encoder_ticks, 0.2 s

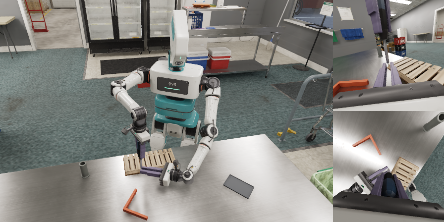R joints 97 8 -94 57 -82 92 89, 570 -51 193, 1 0 -100, -64 -77 0, 30. L joints 52 9 -54 30 -44 73 -109, 571 -42 71, 0 -99 -12, -100 0 0, 13. Torso joints 336. Base. Camera 1360 302 1035, -80 -22 -55, -28 96 3
3156,2142,984,2702,1110,3092,3063,30,2635,2155,1437,2388,1548,2875,809,13,336,0,0,2048

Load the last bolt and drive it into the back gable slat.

3158,2142,986,2701,1111,3094,3062,0,2634,2156,1437,2390,1547,2874,810,13,336,0,0,2048
